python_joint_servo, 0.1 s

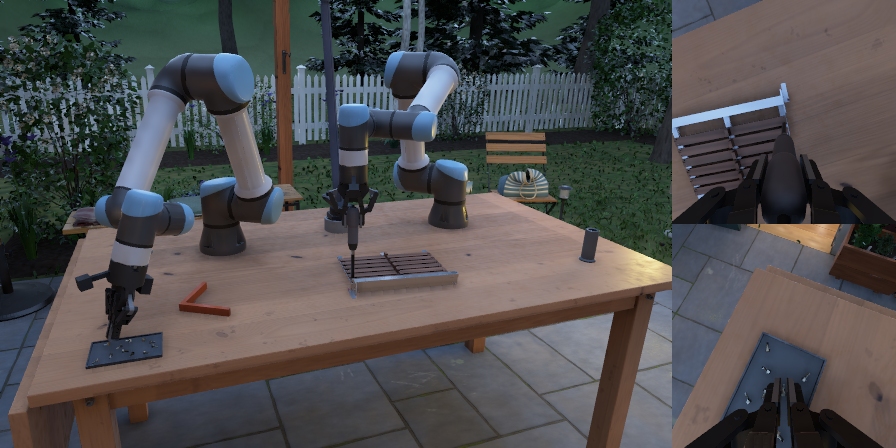R joints -37 25 114 157 100 29, 597 -709 53, 14 -31 -94, -92 -38 -1, 6. L joints 43 23 86 109 90 23, 439 -110 190, 1 1 -100, -34 -94 -1, 34. Camera 1639 -570 612, -90 31 -32, 32 95 1
right.servo_j([-0.649, 0.439, 1.997, 2.740, 1.746, 0.502])
right.gripper.move(0.006)
left.servo_j([0.747, 0.399, 1.497, 1.900, 1.578, 0.404])
left.gripper.move(0.034)

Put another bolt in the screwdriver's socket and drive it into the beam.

right.gripper.move(0.008)
left.servo_j([0.747, 0.403, 1.494, 1.901, 1.577, 0.404])
left.gripper.move(0.024)
